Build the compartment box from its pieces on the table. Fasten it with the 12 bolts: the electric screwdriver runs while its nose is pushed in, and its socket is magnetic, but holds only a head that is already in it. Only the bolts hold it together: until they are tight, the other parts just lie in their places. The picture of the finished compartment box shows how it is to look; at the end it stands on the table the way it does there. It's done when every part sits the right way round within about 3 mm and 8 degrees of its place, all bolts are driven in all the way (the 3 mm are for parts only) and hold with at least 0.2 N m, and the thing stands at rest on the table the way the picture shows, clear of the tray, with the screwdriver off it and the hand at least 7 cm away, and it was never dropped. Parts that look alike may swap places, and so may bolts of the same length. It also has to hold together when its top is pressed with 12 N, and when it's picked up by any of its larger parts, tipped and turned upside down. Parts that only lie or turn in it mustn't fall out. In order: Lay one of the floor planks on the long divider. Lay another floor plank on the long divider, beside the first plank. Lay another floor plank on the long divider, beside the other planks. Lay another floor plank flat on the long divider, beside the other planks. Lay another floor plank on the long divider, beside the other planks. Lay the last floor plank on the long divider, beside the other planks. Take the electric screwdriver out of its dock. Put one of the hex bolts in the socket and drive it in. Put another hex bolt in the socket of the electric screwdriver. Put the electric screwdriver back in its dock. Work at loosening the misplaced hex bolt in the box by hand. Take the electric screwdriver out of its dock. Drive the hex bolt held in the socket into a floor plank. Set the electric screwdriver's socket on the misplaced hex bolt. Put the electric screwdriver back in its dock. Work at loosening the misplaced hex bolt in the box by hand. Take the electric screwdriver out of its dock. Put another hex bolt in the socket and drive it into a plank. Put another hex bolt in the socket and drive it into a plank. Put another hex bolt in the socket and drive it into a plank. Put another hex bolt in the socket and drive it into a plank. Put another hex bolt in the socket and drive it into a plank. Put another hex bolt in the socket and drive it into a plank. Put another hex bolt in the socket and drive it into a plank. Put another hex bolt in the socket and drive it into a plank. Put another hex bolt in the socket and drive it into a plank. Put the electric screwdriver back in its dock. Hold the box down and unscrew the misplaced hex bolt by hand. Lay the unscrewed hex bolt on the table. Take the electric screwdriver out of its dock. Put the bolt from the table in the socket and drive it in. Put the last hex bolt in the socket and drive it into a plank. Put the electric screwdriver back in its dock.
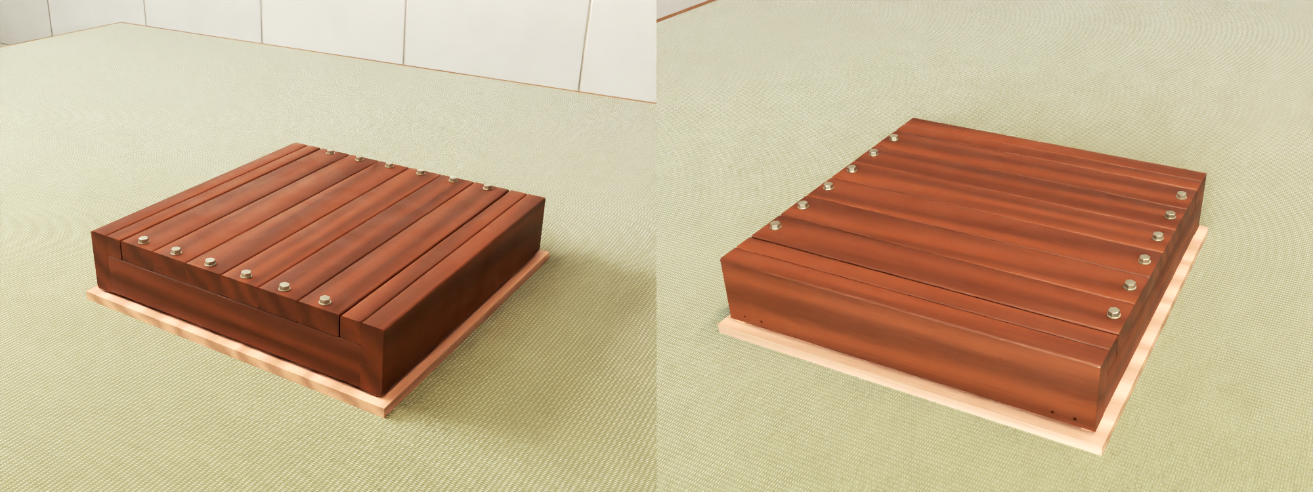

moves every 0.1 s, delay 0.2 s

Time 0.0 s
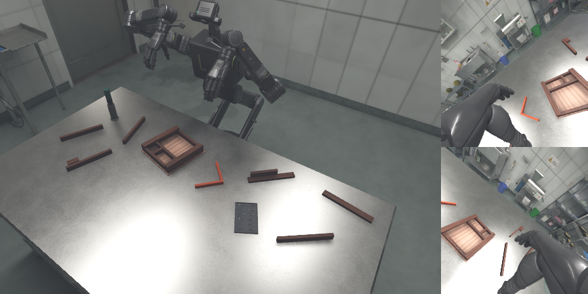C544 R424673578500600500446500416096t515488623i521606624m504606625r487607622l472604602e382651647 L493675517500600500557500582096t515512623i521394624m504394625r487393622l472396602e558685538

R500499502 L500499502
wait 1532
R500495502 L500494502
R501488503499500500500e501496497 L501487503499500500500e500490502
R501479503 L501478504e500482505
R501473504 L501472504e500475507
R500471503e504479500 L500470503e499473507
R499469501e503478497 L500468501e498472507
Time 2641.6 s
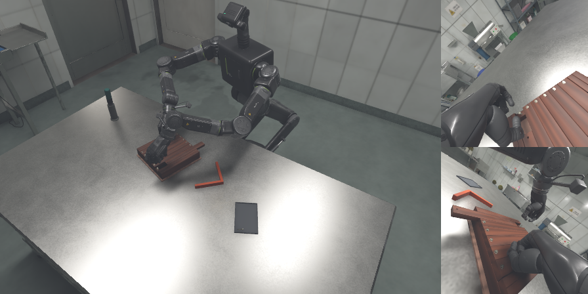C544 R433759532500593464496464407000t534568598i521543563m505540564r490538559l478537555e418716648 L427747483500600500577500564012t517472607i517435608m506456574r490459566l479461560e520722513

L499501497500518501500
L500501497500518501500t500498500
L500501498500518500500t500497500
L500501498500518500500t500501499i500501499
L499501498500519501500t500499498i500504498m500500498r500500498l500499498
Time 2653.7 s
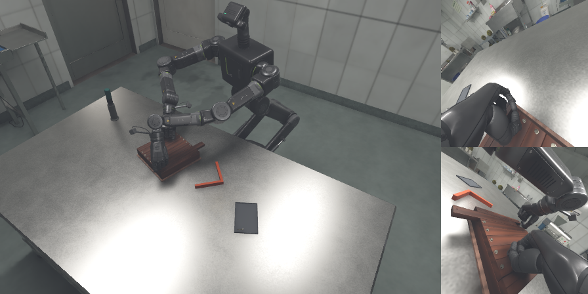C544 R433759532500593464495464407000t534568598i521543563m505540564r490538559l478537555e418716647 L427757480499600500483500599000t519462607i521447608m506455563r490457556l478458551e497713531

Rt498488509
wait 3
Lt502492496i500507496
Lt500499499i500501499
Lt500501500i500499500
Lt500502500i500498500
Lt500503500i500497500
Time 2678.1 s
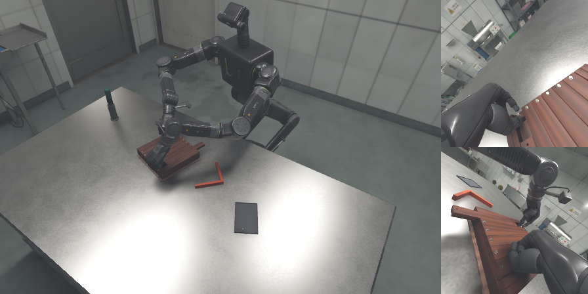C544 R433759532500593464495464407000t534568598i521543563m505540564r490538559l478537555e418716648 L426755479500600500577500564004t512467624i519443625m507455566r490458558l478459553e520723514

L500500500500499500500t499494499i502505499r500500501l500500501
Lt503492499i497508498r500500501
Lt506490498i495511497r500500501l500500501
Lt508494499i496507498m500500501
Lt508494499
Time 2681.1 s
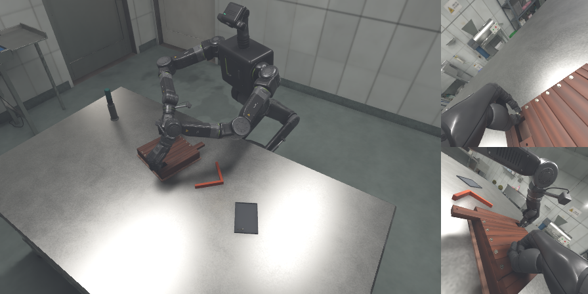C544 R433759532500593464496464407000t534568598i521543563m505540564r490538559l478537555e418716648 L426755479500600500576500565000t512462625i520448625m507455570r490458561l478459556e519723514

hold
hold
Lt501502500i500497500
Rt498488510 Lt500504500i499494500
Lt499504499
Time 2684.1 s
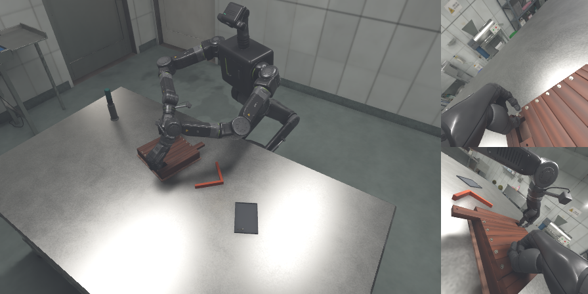C544 R433759532500593464495464407000t534568598i521543563m505540564r490538559l478537555e418716648 L426755480500600500576500565002t508466625i523444625m507455570r490458561l478459556e519723514

Lt506490498i495511497
Lt508493499i496506498
hold
hold
Lt507494498i498506497
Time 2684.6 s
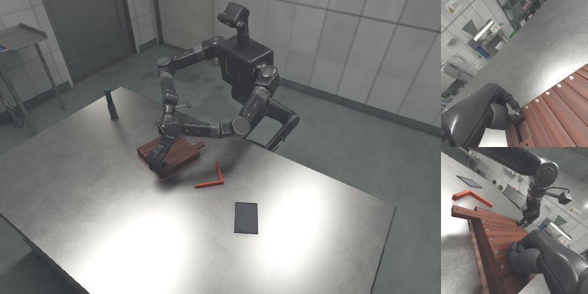C544 R433759532500593464496464407000t534568598i521543563m505540564r490538559l478537555e418716648 L426755479500600500576500565000t509461625i521449625m507455570r490458561l478459556e519723514

Lt507493497
Lt507492497i498507497
hold
Lt506490497i499508497
hold
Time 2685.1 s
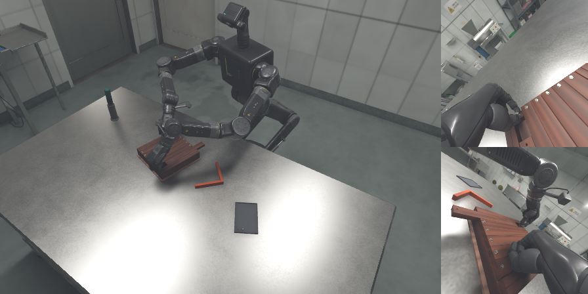C544 R433759532500593464496464407000t534568598i521543563m505540564r490538559l478537555e418716648 L426756480500600500576500565000t513463625i518448625m507455570r490458561l478459556e519723514

Lt502500499i499499500
Lt501502499i500497500
Lt501504500i500495500
Lt499503500
Lt495501500i503498500
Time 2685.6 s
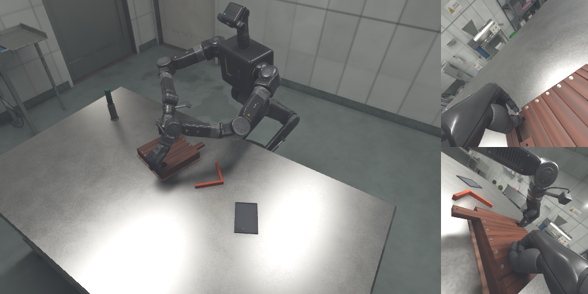C544 R433759532500593464496464407000t534568598i521543563m505540564r490538559l478537555e418716648 L426755479500600500576500565001t516466625i516445625m507455570r490458561l478459556e520723514

Lt491498500i507502500
Lt490495500i508504500
Lt494494499i505505499
Lt501493499i500506499
Lt505491499i496509498
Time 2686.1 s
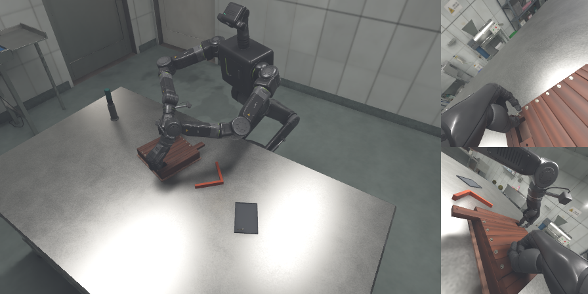C544 R433759532500593464495464407000t534568598i521543563m505540564r490538559l478537555e418716648 L426755480500600500576500565001t508466625i523444625m507455570r490458561l478459556e519723514

Lt507490498i495511497
Lt508494499i497505498
hold
hold
Lt507494498i498506497
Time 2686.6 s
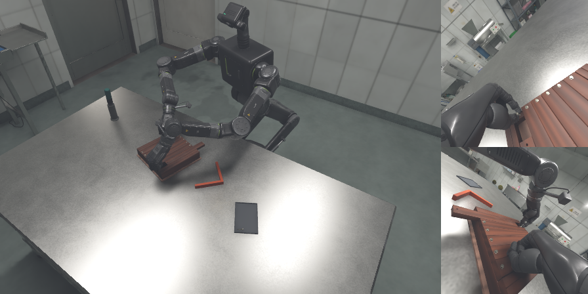C544 R433759532500593464496464407000t534568598i521543563m505540564r490538559l478537555e418716648 L426755479500600500576500565000t509460624i521449625m507455570r490458561l478459556e519723514

L500498501t507493497i498507497
Lt506492497
Lt506491497i499508497
hold
hold
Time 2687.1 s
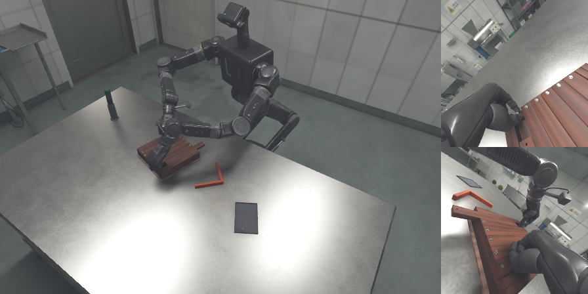C544 R433759532500593464496464407000t534568598i521543563m505540564r490538559l478537555e418716648 L426755480500600500576500565000t514462625i518447625m507455570r490458561l478459556e520723514

Lt501502500i500498500
Lt501505500i500495500
hold
Lt497502499i502497499
Lt492499500i506500500
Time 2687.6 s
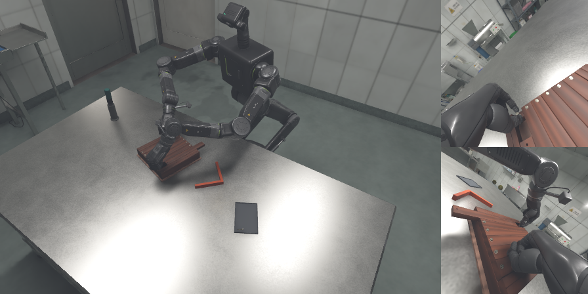C544 R433759532500593464496464407000t534568598i521543563m505540564r490538559l478537555e418716648 L426755480500600500576500565001t516465625i516445625m507455570r490458561l478459556e520723514

Lt490496500i508503500
Lt492495500i507505500
Lt498494499i502506499
Lt503492498i497508498
Lt507490498i495511497
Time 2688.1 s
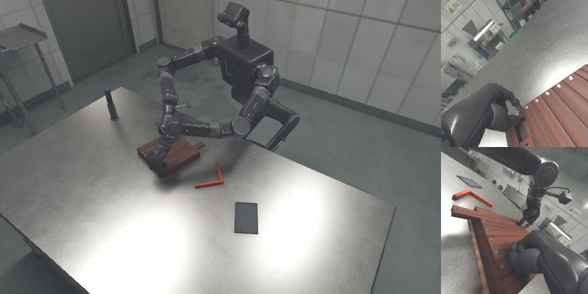C544 R433759532500593464495464407000t534568598i521543563m505540564r490538559l478537555e418716648 L426755480500600500576500565000t507464625i526445625m507455570r490458561l478459556e519723514

Lt508494499i496507498
hold
Lt507494499
Lt506493498i498506498
Lt507492497i498507497
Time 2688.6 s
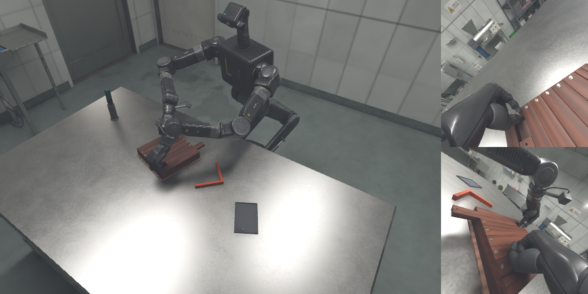C544 R433759532500593464496464407000t534568598i521543563m505540564r490538559l478537555e418716648 L426755480500600500576500565000t511462625i521449625m507455570r490458561l478459556e520723514

Li498507497
Li498508496
Lt505490497
hold
Lt501500499i500499500
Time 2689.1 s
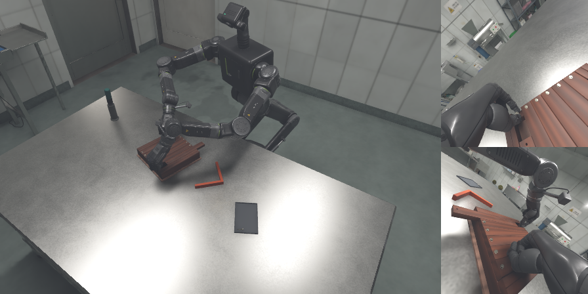C544 R433759532500593464496464407000t534568598i521543563m505540564r490538559l478537555e418716648 L426755480500600500576500565000t515463625i517447625m507455570r490458561l478459556e520723514

Lt501503499i500496500
Lt500504499i499495500
Rt498489510 Lt498503500i500497500
Lt494501500i504499500
Lt490497500i508503500
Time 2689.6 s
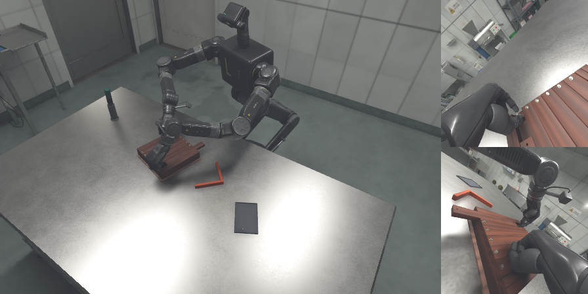C544 R433759532500593464496464407000t534568598i521543563m505540564r490538559l478537555e418716648 L426755480500600500576500565002t516466624i516444625m507455570r490458561l478459556e520723514

Lt491495500i509505500
Rt498489509 Lt496494500i505505500
Lt502493500i499507499
Lt505490498i495510497
Lt507490498i495510497
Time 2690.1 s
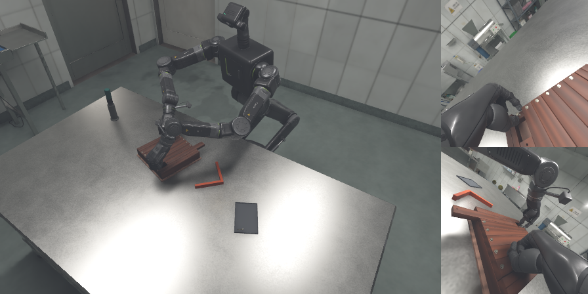C544 R433759532500593464496464407000t534568599i521543563m505540564r490538559l478537555e418716648 L426755479500600500576500565000t508463625i526446626m507455570r490458561l478459556e519723514

Lt508495499i497505498
Rt498488509
Lt507494498i498505497
Lt506492497i498506497
Lt506492497i498507497
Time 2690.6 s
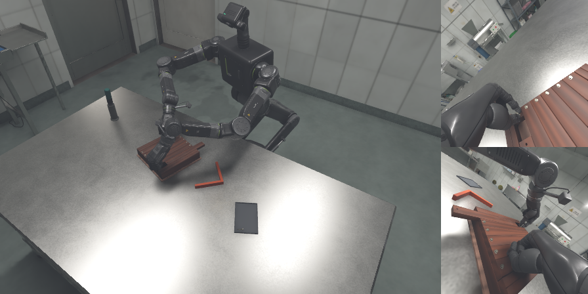C544 R433759532500593464496464407000t534568598i521543563m505540564r490538559l478537555e418716648 L426755480500600500576500565000t512462625i521449625m507455570r490458561l478459556e520723514

Lt506491497
Li499508497
hold
hold
Lt499502499i499497500
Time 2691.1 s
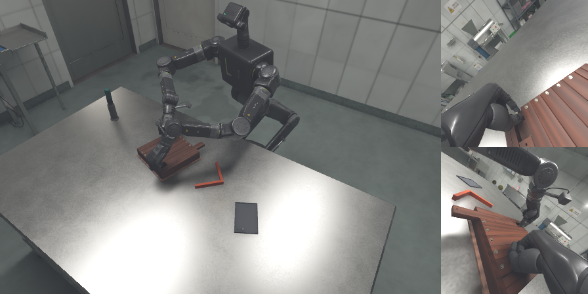C544 R433759532500593464496464407000t534568598i521543563m505540564r490538559l478537555e418716648 L426755480500600500576500565000t516463625i517447625m507455570r490458561l478459556e520723514

Lt499505500i499495500
Lt498505500
Lt495502500i503498500
Lt492498500i507501500
Lt490495500i509504500
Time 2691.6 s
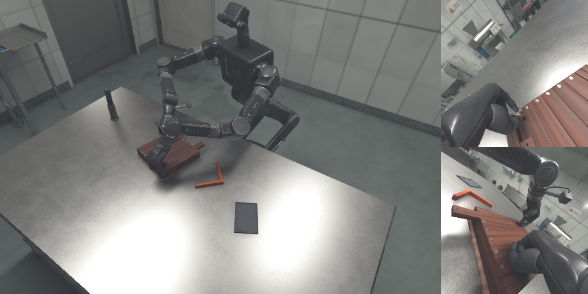C544 R433759532500593464496464407000t534568598i521543563m505540564r490538559l478537555e418716648 L426755480500600500576500565004t516467625i516443625m507455570r490458561l478459556e520723514

Lt494494499i506505499
Lt499493499i501506499
Lt504491499i496508498
Lt506490498i495510497
Lt508494499i497506498
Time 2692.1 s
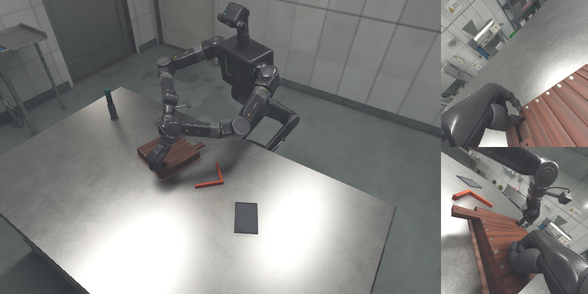C544 R433759532500593464496464407000t534568598i521543563m505540564r490538559l478537555e418716648 L426755480500600500576500565000t508462625i525448625m507455570r490458561l478459556e519723514

Li498505498
hold
Lt507493497i498506497
Li498507497
Lt506491497i498507497
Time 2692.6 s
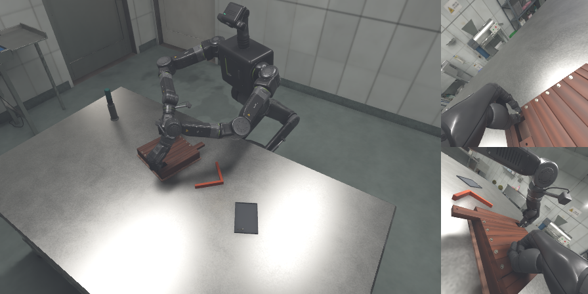C544 R433759532500593464496464407000t534568598i521543563m505540564r490538559l478537555e418716648 L426755480500600500576500565000t512462625i521448625m507455570r490458561l478459556e520723514

Lt505490497i498508497
hold
hold
Lt500501499i500498500
Lt500504499i500495500
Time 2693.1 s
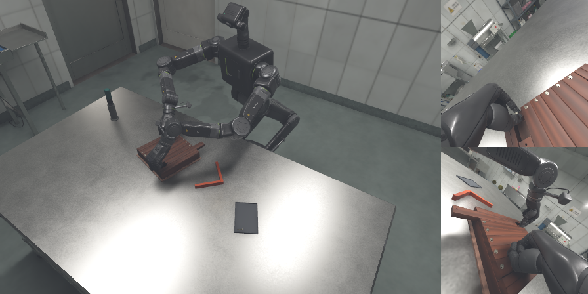C544 R433759532500593464496464407000t534568598i521543563m505540564r490538559l478537555e418716648 L426755480500600500576500565000t517463625i516447625m507455570r490458561l478459556e520723514

Lt499505500i499495500
Lt497503500i501497500
Lt493500500i505500500
Lt490496500i508503500
Lt491494500i508505500
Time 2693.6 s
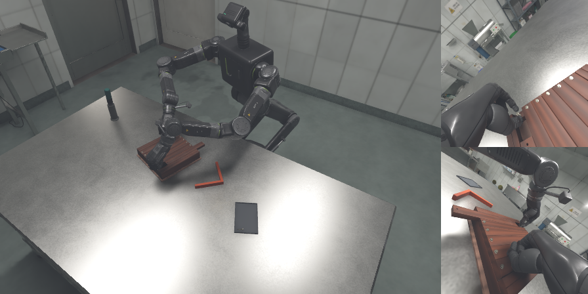C544 R433759532500593464495464407000t534568598i521543563m505540564r490538559l478537555e418716648 L426755479500600500576500565004t516468625i516442625m507455570r490458561l478459556e520723514

Lt497494499i504505499
Lt503492499i499507498
Lt506490498i495510497
Lt508494499i496507498
hold
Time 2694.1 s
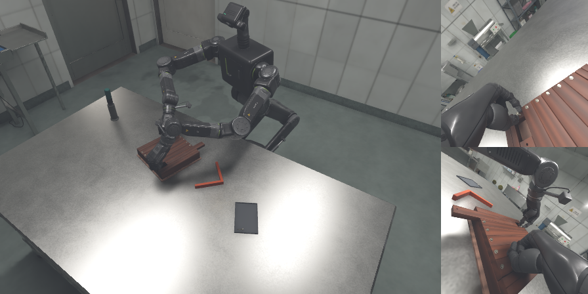C544 R433759532500593464496464407000t534568598i521543563m505540564r490538559l478537555e418716648 L426755480500600500576500565000t509461625i524449624m507455570r490458561l478459556e519723514

Lt507494499i498505498
Lt506493498
Li497506497
Lt505491497
Lt505491496
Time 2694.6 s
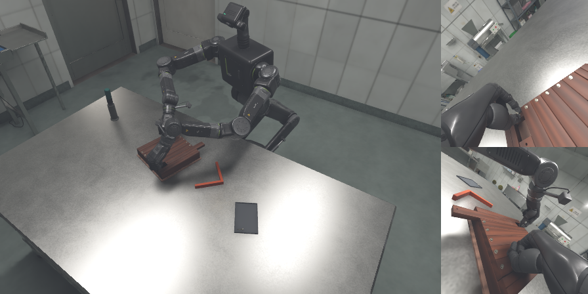C544 R433759532500593464496464407000t534568598i521543563m505540564r490538559l478537555e418716648 L426755480500600500576500565000t512462625i521449625m507455570r490458561l478459556e520723514

Lt505490496i499508497
Rt499488510
Lt501500500i499499500
Lt500503500i500497500
Lt499505500i499495500
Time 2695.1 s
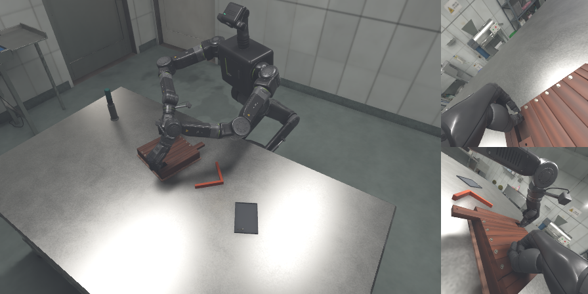C544 R433759532500593464496464407000t534568598i521543563m505540564r490538559l478537555e418716648 L426755480500600500576500565000t517463625i516447625m507455570r490458561l478459556e520724514

Lt498503499
L500500500t494501500i503498500
Lt491498500i508502500
Lt490495500i509504500
Rt498487509 Lt495494500i506505500
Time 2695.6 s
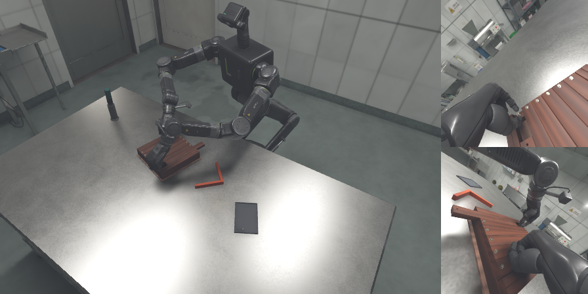C544 R433759532500593464495464407000t534568599i521543563m505540564r490538559l478537555e418716648 L426755479500600500576500565004t513467625i518442625m507455570r490458561l478459556e520723514

Lt501493499i500506499
Lt505491498i496510497
Rt498488510 Lt507490498i495512496
Lt507494499i496506498
Li497505498
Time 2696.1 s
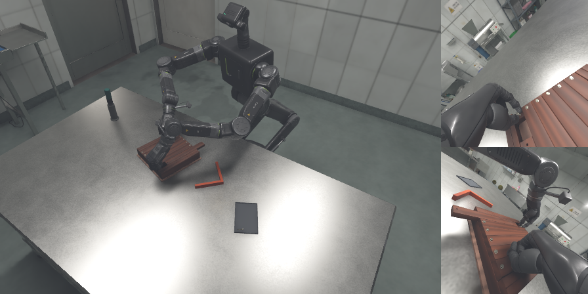C544 R433759532500593464495464407000t534567598i521543563m505540564r490538559l478537555e418716648 L426755479500600500576500565000t509461624i523450625m507455570r490458561l478459556e519723514

Lt507494499i498505498
Lt507493498
Li499506497
Lt506492497i498507497
Lt506491497
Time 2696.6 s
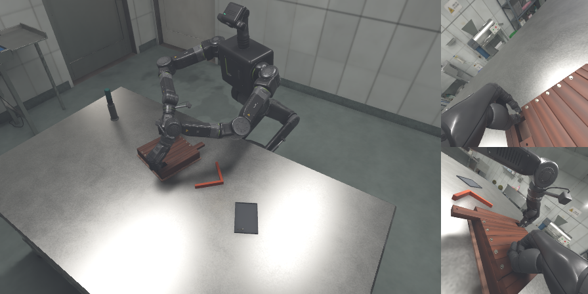C544 R433759532500593464496464407000t534567598i521543563m505540564r490538559l478537555e418716648 L426755480500600500576500565000t512462625i520448625m507455570r490458561l478459556e519723514

hold
Rt498489509
Lt500501499i500498499
Lt498504499i500495499
Li501495500
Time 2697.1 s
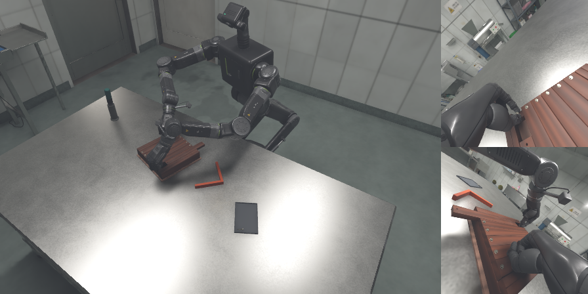C544 R433759532500593464496464407000t534567598i521543563m505540564r490538559l478537555e418716648 L426755480500600500576500565000t514463625i518447625m507455570r490458561l478459556e520723514

Lt496501500i503498500
Lt494499500i505501500
Lt493496500i506504500
Lt495495500i505504500
Lt499494500i501505500
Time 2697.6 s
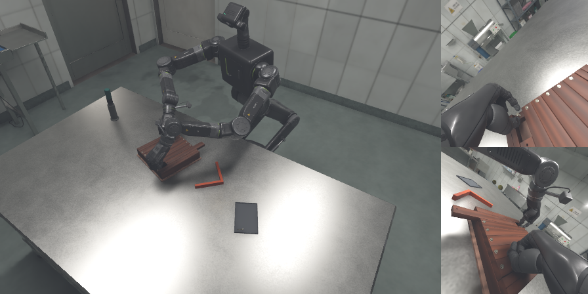C544 R433759532500593464495464407000t534568598i521543563m505540564r490538559l478537555e418716648 L426755480500600500576500565003t510466624i521443625m507455570r490458561l478459556e519723514

Lt504492499i497508498
Lt507490498i495511497
Lt508494499i496507498
Rt498490509
hold
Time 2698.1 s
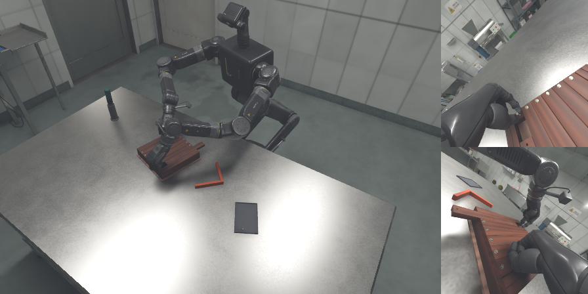C544 R434759532500593464495464407000t534568598i521543563m505540564r490538559l478537555e418716648 L426755480500600500576500565000t509460625i522450625m507455570r490458561l478459556e519723514

Li499505498
hold
Lt505493498
hold
hold
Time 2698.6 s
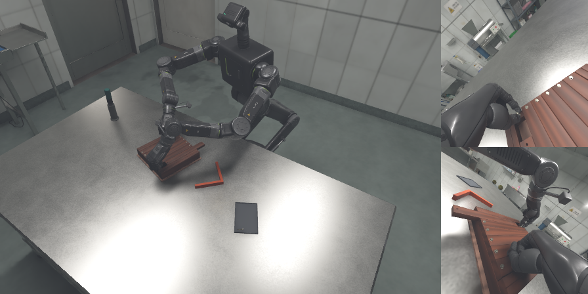C544 R434759532500593464496464407000t534568598i521543563m505540564r490538559l478537555e418716648 L426755480500600500576500565000t512462625i521448626m507455570r490458561l478459556e519723514

hold
Lt503491497i499508496
Lt500495498i501504498
Lt496500499i503499499
Lt495502500i503497500
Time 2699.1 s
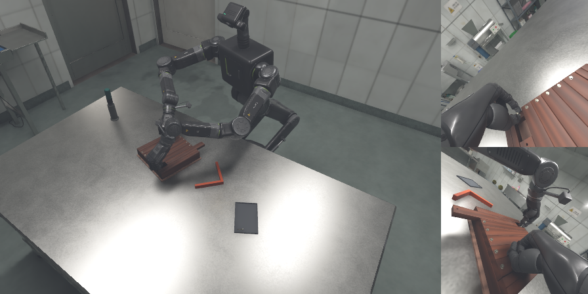C544 R434759532500593464496464407000t534568598i521543563m505540564r490538559l478537555e418716648 L426755480500600500576500565000t512462625i521448625m507455570r490458561l478459556e519723514

Lt498503500i501496500
Lt502503500i498495501
Lt505504499i495496500
Lt506503500i494497500
Rt499490509 Lt499499500i501500500
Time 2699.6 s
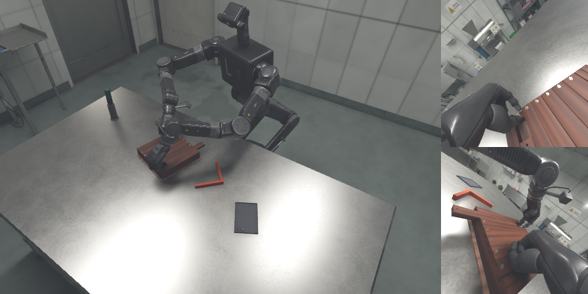C544 R433759532500593464496464407000t534568598i521543563m505540564r490538559l478537555e418716648 L426755480500600500576500565000t508465625i523444625m507455570r490458561l478459556e519723514

Lt502499500i498498500m500502504r500500502l500500501
Lt503499500m499501504l500500502
Lt504501500i496498500m499501504
Lt502502500i498498500r500502503l501502503
hold
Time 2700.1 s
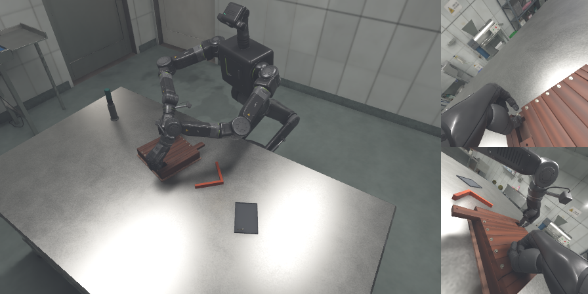C544 R433759532500593464496464407000t534568598i521543563m505540564r490538559l478537555e418716648 L426755480500600500576500565003t514466624i517440625m506456573r490458563l478459557e519723514

Rt498489509 Lt500501500l501501501
hold
hold
hold
hold
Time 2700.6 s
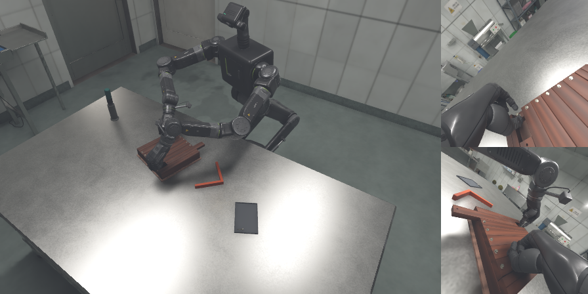C544 R433759532500593464496464407000t534568598i521543563m505540564r490538559l478537555e418716648 L426755480500600500576500565005t515468624i516439625m506456575r490460566l479461560e519723514

hold
L500496500
L501493500t500503500i499497500
L501489503t500505500i499495500
L502487506e503494497
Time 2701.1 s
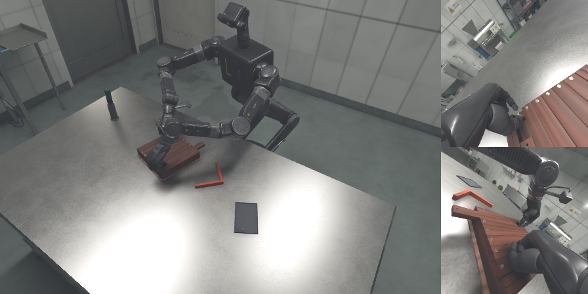C544 R433759532500593464496464407000t534568598i521543563m505540564r490538559l478537555e418716648 L426755480500600500576500565005t515468624i516439625m506456575r490460566l479461560e519723514

L503486508500501500500
L505488507
L504493505
hold
L500500501
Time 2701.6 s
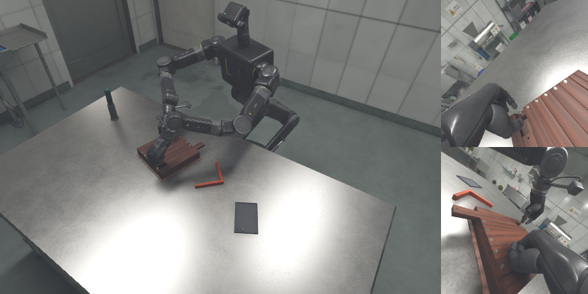C544 R433759532500593464496464407000t534568598i521543563m505540564r490538559l478537555e418716648 L427748483500600500577500564012t515472624i515435625m506456575r490460566l479461560e521721512

Rt498488509
R499517503
hold
hold
hold
hold
hold
hold
Rt498488510
hold
hold
hold
hold
hold
hold
hold
hold
hold
hold
hold
hold
hold
hold
Rt497488510
hold
hold
hold
hold
hold
hold
hold
hold
hold
hold
hold
hold
hold
Rt498487510
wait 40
Lt500499500i500499500
L499502497t500495500i500503500
L497506494
L496510492
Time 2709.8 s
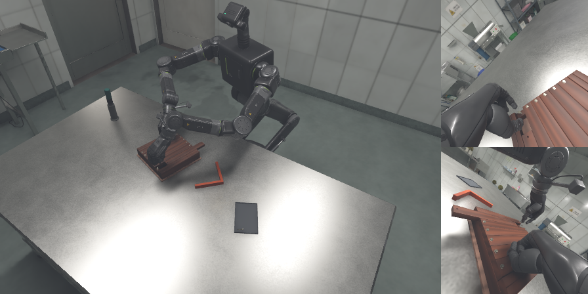C544 R433759532500593464496464407000t534568598i521543563m505540564r490538559l478537555e418716648 L428748483500600500577500564012t515472624i515435625m506456575r490460566l479461560e521721512

L496511493t500499500i500501500
L498509495t500495499i500504499m500500498r500500499l500500499
L499506498t501490497i502509497m500500497r500500497l500500497
L500503500t501487496i502512496m500500497
Lm500500497r500500497l501500497
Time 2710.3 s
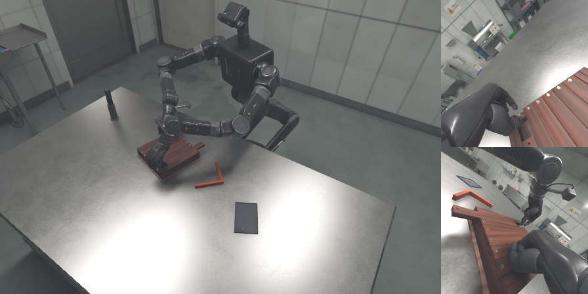C544 R433759532500593464496464407000t534568598i521543563m505540564r490538559l478537555e418716648 L426752480500600500577500564005t515467624i515438625m506456574r490460566l479461559e519721513

Lt500499500i499499501m500500497r500500497l501499498
Lt500498500i500500501m500500497r500500497l500499498
Lt500496499i500502500m500500497r500500497l500500498
Lt499509502i499493502m500501504r500500503l500500502
Lt499511503m500502504l500501503
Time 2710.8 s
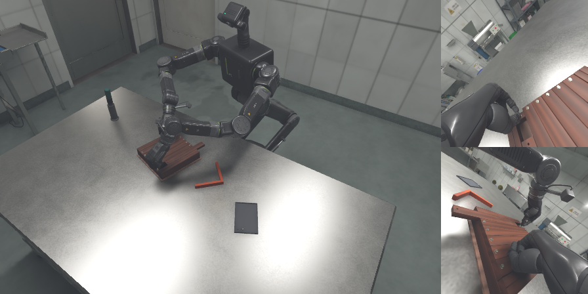C544 R433759532500593464496464407000t534568598i521543563m505540564r490538559l478537555e418716648 L426753480500600500577500564000t516460622i517446623m506456569r490460561l479460555e519722514

Lt499512503i499494502m500501504r500500504
Lt500504501m500500502l500500502
Lt501498500r500500502l500500502
Lt501497499m500499501
Lm500499501l500500501
